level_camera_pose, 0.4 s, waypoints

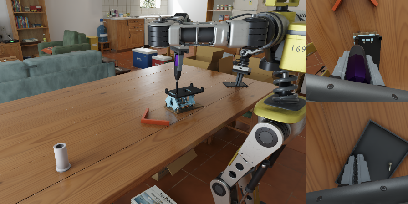R 581 502 1545, -19 97 -18, -69 0 72, 5. L 121 279 1107, -1 100 0, -28 0 96, 32. Base. Camera 520, 0 38 92, 100 -1 0
R645626636481597482431500572005 L530570527499600500472500596032 B500500500

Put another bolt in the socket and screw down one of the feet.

R646626636499600499431500572008 L531569527499600500472499596022
